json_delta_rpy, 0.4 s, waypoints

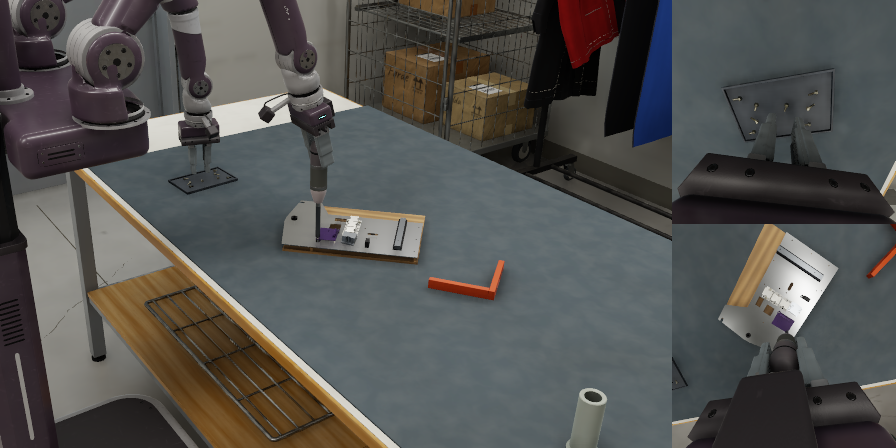R 484 -216 213, 26 -3 -97, -7 -100 1, 36. L 439 244 36, 1 5 -100, -96 29 1, 24. Base. Camera -430 -1482 845, 54 71 -45, 80 -59 2

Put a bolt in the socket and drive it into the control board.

{"right": {"position": {"x": -1.5, "y": -0.1, "z": -2.8}, "rotation": {"roll": 0.1, "pitch": -0.2, "yaw": -0.1}, "grip": 0.28}, "left": {"position": {"x": 0.4, "y": -0.2, "z": 0.0}}, "base": {"forward": 0.0, "left": -0.1, "turn_left": 0.0}}
